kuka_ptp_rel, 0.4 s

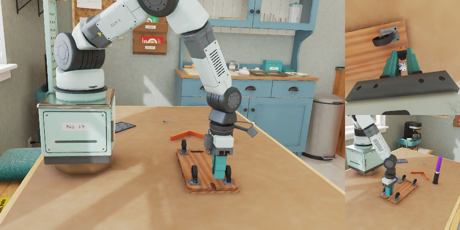R joints 51 58 34 110 117 -33 29, 409 -215 58, 1 0 -100, -4 -100 0, 22. Camera 144 -1027 453, 14 95 -26, 99 -14 4

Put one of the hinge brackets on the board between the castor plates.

PTP_REL {A1 0.10, A2 0.25, A3 -0.23, A4 -0.14, A5 -0.20, A6 0.19, A7 -0.12}
GRIP(0.1)
